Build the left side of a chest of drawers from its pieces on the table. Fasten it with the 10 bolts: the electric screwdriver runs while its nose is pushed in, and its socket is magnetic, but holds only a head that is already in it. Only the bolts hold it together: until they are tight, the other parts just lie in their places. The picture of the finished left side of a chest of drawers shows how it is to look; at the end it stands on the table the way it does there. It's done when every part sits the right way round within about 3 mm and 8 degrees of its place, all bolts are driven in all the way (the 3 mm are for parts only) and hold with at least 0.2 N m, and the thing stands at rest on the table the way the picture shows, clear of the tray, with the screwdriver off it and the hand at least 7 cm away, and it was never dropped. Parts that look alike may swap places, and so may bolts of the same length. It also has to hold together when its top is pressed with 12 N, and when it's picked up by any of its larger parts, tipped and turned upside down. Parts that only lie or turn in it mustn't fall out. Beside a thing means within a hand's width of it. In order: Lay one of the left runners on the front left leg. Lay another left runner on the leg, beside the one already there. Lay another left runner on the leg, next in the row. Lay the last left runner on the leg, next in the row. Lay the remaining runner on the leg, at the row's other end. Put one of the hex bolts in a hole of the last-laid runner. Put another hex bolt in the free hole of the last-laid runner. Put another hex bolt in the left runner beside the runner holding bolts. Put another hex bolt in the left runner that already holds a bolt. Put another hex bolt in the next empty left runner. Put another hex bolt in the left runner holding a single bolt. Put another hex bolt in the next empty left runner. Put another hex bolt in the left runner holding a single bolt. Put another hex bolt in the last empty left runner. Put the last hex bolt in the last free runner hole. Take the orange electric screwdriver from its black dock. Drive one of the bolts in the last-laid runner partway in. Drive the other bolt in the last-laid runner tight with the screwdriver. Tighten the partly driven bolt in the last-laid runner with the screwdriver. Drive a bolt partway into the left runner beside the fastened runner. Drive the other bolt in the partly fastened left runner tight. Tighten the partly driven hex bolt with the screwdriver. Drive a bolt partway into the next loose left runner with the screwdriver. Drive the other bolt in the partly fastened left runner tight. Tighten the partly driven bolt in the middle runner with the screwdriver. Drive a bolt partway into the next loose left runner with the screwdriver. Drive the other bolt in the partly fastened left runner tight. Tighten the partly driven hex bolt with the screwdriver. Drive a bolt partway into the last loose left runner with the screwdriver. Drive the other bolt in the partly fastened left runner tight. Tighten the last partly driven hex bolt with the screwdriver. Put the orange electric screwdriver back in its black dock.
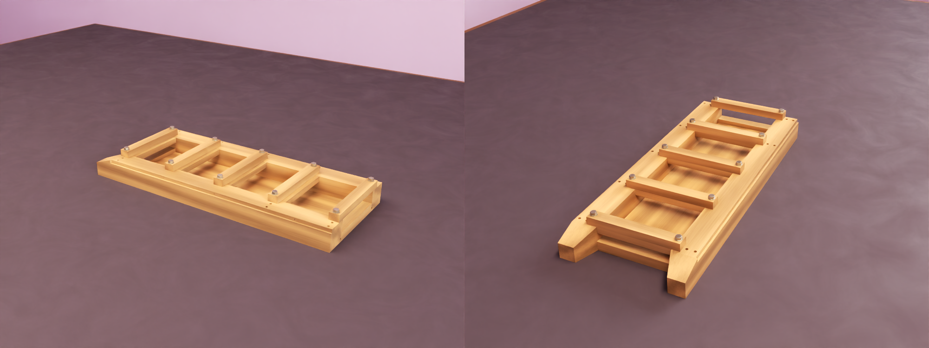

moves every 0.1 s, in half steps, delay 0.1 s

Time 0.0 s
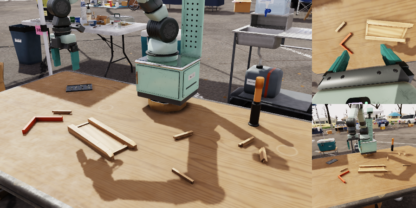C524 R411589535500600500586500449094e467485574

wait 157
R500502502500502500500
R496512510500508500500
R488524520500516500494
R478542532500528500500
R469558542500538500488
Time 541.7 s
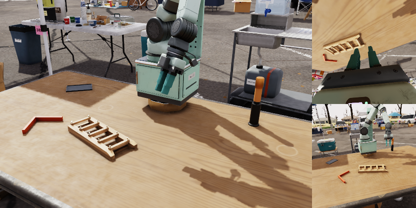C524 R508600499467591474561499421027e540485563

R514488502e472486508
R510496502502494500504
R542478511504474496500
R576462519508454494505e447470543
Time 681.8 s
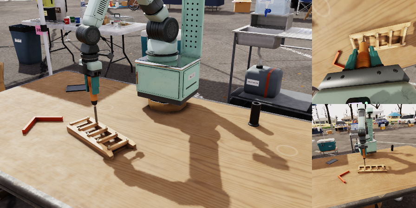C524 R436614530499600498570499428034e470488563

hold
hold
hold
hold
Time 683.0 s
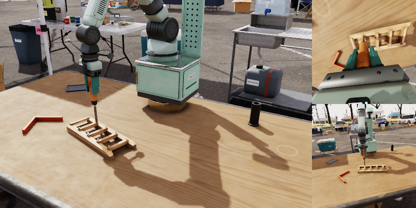C524 R436614530499600498570499428034e470488563

R494500494504500496500
R486496488510500490500
R476500478518500482500
R470506470522500478500
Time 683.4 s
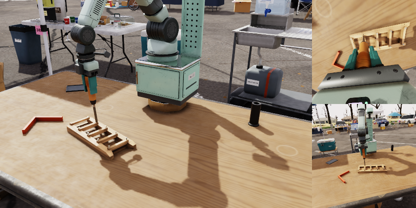C524 R434613528505600504570499428034e469489561

R466508468524500476500
R466510466522500478500
R468514470520500480500
R472512472518500482500
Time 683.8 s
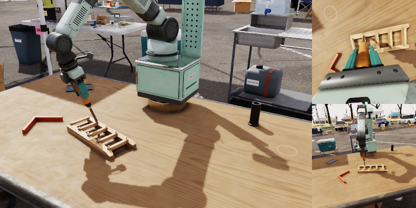C524 R427615522524594524570500428034e459503551

R482504482510502490500
R492492490
R494478494496500502500
R494470494490500508500
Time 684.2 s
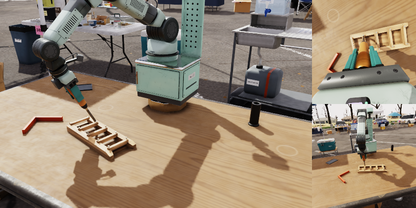C524 R424615518530591529569500428034e454514546

R492470492484500518500
R490474490478500524500
R488478488474500526500
R488484488474500524500
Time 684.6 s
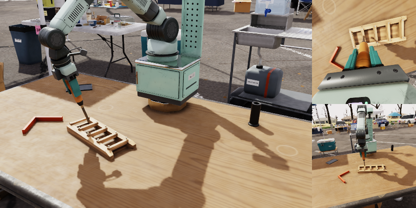C524 R422610516517597516569500428034e459504550

R490488490478500522500
R490492492480500522500
R494498494486500516500
R496502496492500508500
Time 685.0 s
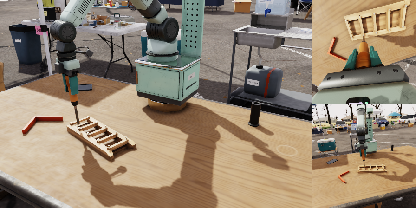C524 R420608514500600499569499428034e464496556

R498502498
hold
R500498500500500500500
hold
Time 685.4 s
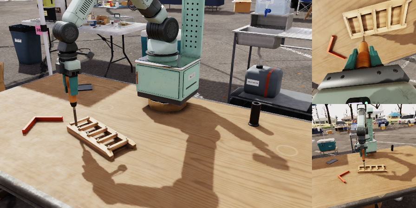C524 R419609514498600497569499428034e465495557

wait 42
R502502504
R508508508
R510510510
R508508510
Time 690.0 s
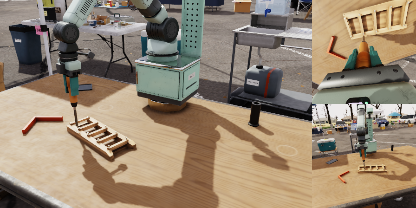C524 R420609515498600497569499428034e465495557

R506504508
hold
R500500500
hold
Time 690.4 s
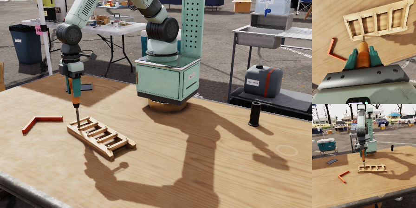C524 R421611516498600497569499428034e465494557

hold
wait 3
R500500500
R500504500
R500508502
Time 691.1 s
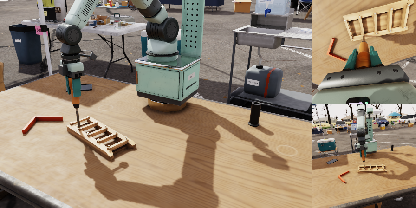C524 R421611516498600497569499428034e465495557

R500510502
R500512500
hold
hold
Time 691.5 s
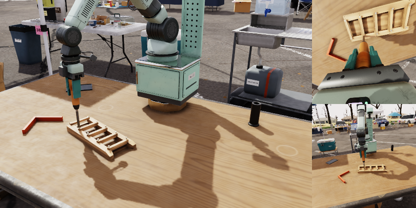C524 R421612516498600497569499428034e464495557

R502508500
hold
hold
R500508500
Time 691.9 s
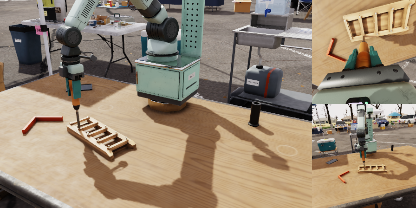C524 R421613516498600497569499428034e464495557

hold
hold
R502508502
hold
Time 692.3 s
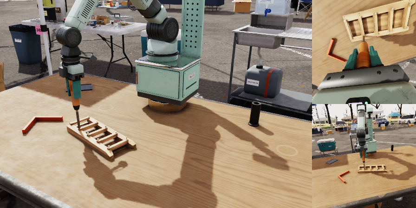C524 R421613516499600497569499428034e464496556

R500508500
R500510500
hold
hold
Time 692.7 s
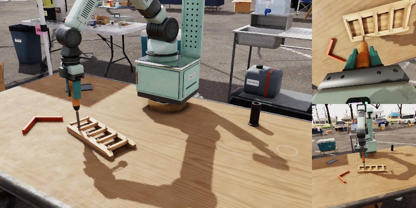C524 R421613516498600497569499428034e464496556

hold
hold
R500510500
hold
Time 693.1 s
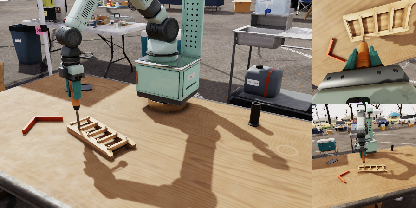C524 R421614516498600497569499428034e464496556

hold
hold
hold
hold
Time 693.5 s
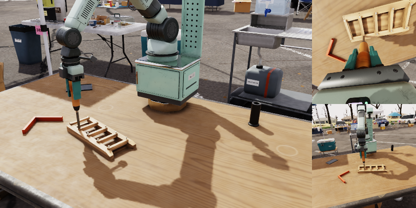C524 R421614516499600497569499428034e464496556

hold
hold
hold
R502510502
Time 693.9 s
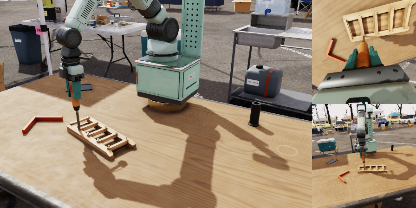C524 R421614516499600497569499428034e464496556

hold
hold
hold
hold
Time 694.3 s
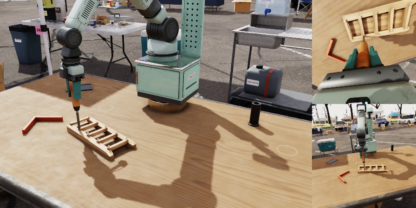C524 R421614516498600497569499428034e464496556

hold
hold
hold
hold
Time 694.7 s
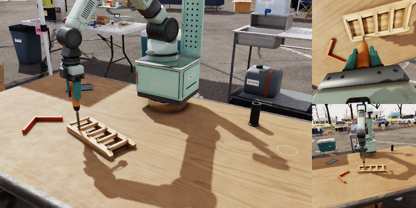C524 R421614516498600497569499428034e464496556

hold
hold
hold
hold
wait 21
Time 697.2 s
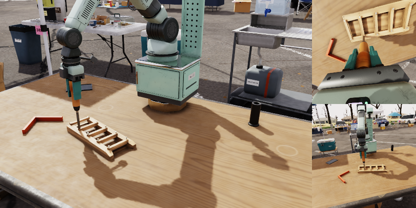C524 R421614516498600497569499428034e464496556

hold
hold
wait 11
R502508500500500502500
R510502500500500510500
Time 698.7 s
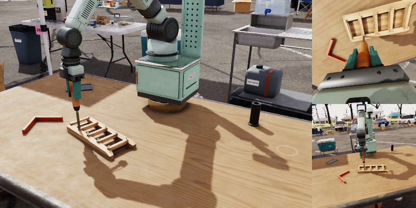C524 R421614516498600497569499428034e464496556

R520496500500500518500
R532500500500500528500
R540506501498500534500
R546508503498500536500
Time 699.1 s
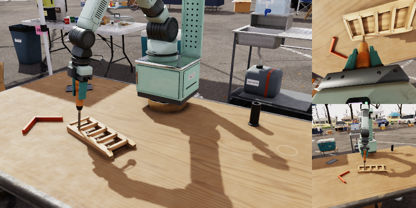C524 R427614516482598497568510428034e473493553

R546512503500500534500
R544516501500500532500
R538514501500502526500
R526506500500500514500
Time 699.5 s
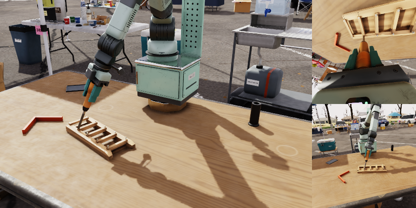C524 R436616516455589496563528427034e500494540

R516494502
R508478502500500494500
R508468500500500486500
R514470500500500476500
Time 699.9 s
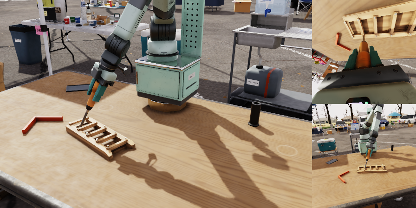C524 R439613517455589496563528427034e508495539

R518476500502500468500
R520482500502500466500
R520486500500500466500
R518490500500498466500
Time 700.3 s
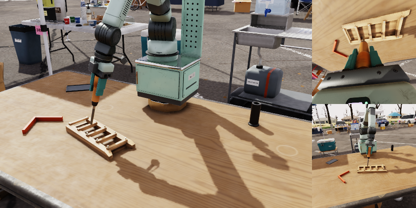C524 R443609517477597497567514427034e493487552

R516492498500498468500
R512500498500500478500
R508504500500500486500
R504504500
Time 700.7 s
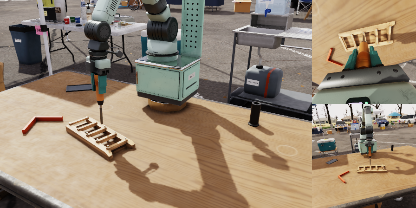C524 R446608517496600497569501428034e482486558

hold
hold
hold
Re512500492
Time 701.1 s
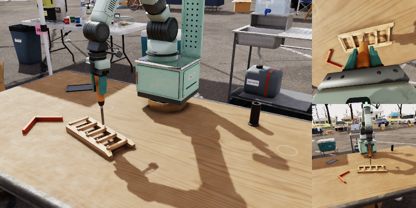C524 R446609517498600497569500428034e480486558

hold
hold
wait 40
R500498502
R504502506
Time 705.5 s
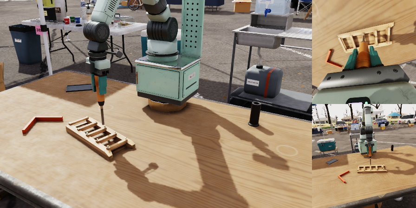C524 R446609517498600497569500428034e482486557

R506504508
R506504508
R504502506
R502502504
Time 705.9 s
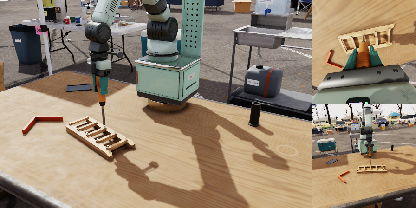C524 R447610518498600497569500428034e482486557

hold
hold
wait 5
R500500500
R500504500
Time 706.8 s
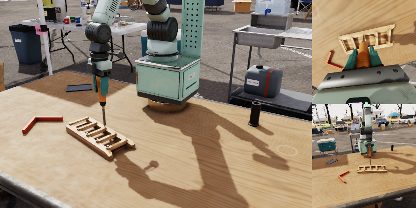C524 R447610519498600497569500428034e482486557

R500504500
R500502500
R500502500
R500502500
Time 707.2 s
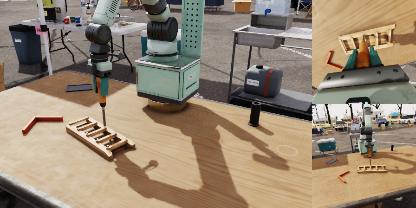C524 R447611518498600497569500428034e481487557

R500502500
hold
hold
hold
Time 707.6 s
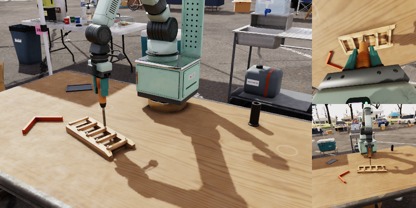C524 R447612519498600497569500428034e481487556

hold
hold
hold
R500500500
R500504500
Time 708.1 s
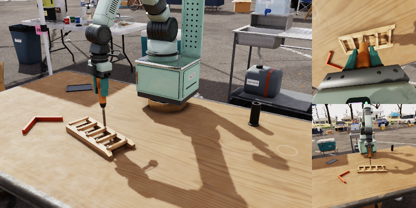C524 R447612519498600497569500428034e481487556

R500506500
R500506500
R500506500
R500508500
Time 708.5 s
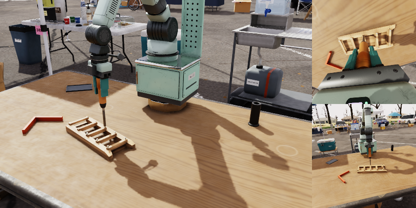C524 R447612518498600497569500428034e481487556

hold
hold
R500506500
R500508500
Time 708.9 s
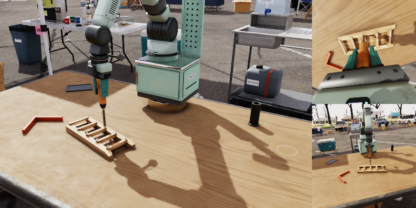C524 R447612518498600497569500428034e481487556

hold
hold
R500508500
hold
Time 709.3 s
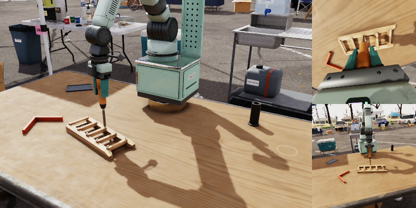C524 R447613518498600497569500428034e481488556

hold
hold
hold
R500508500
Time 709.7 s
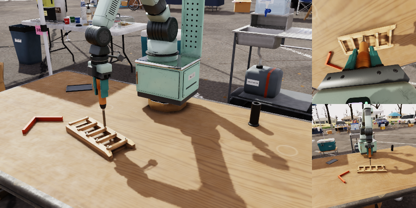C524 R447613518498600498569500428034e480488555

hold
hold
hold
R502508500
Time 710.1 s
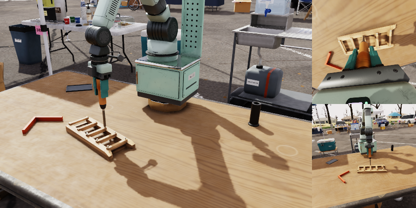C524 R447613518498600498569500428034e480488555

hold
hold
hold
hold
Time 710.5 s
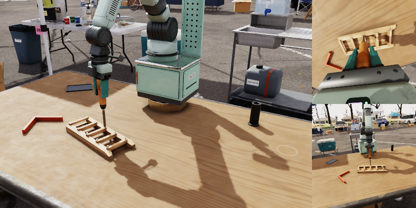C524 R447613518498600498569500428034e481488555

hold
Re488502504
hold
R496504498500500496500
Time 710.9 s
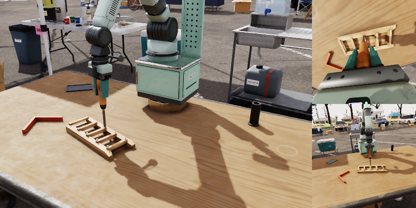C524 R448613518497600498569500428034e480488555

R490498492506500492500
R482498482512500486500
R474504474518500480500
R468508468522500476500
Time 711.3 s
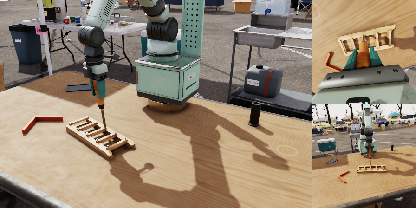C524 R445613516506600505569500428034e477490554

R466510468524500476500
R466512468522500476500
R468514470520500478500
R476510474516500484500
